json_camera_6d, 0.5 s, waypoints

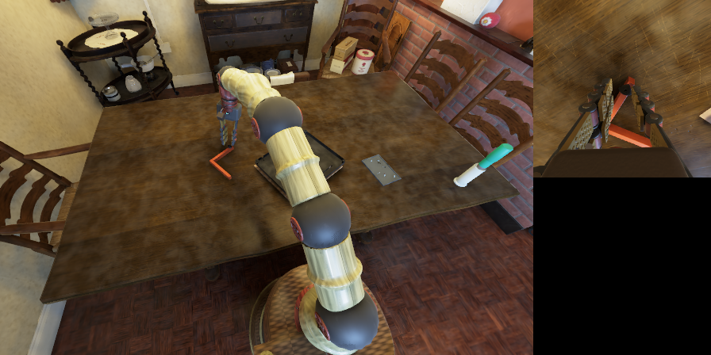R -172 -172 978, -13 68 72, 96 26 -7, 28. Base. Camera 1521, 0 -57 -82
{"arm": {"position": [-0.172, -0.172, 0.978], "rotation": [0.234, -0.687, 0.688, 0.963, 0.261, -0.066], "gripper": 0.028}, "base": [0.000, 0.000, 0.000]}

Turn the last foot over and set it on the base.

{"arm": {"position": [-0.172, -0.168, 0.991], "rotation": [0.048, -0.819, 0.572, 0.999, 0.037, -0.031], "gripper": 0.028}, "base": [0.000, 0.000, 0.000]}
